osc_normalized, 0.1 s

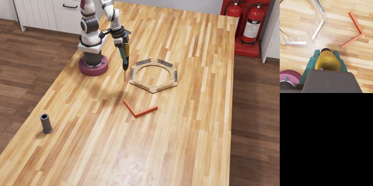R 245 -155 215, 24 2 -97, 10 -100 0, 31. Camera 603 -1361 1107, -17 73 -66, 97 25 2

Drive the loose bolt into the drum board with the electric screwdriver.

[0.075, 0.128, -0.012, 0.000, -0.003, 0.150, 1.00]
